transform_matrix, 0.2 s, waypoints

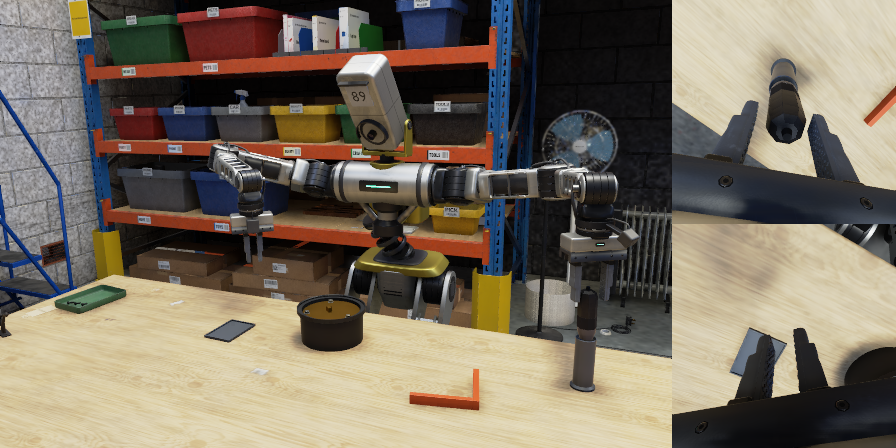R 369 -262 163, -1 1 -100, -61 79 1, 19. L 461 577 199, 1 1 -100, 51 -86 0, 48. Base. Camera 1634 596 602, -88 -42 -23, -43 90 -3
right matrix: -0.789 -0.615 -0.006 0.369 -0.615 0.789 0.006 -0.262 0.001 0.009 -1.000 0.163; gripper: 0.019
left matrix: 0.861 0.508 0.010 0.461 0.508 -0.861 0.008 0.577 0.013 -0.002 -1.000 0.199; gripper: 0.048
base: 0.000 0.000 0.000

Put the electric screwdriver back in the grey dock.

right matrix: -0.789 -0.614 -0.007 0.369 -0.614 0.789 0.006 -0.262 0.002 0.009 -1.000 0.163
left matrix: 0.861 0.508 0.008 0.461 0.508 -0.861 0.009 0.577 0.011 -0.004 -1.000 0.228
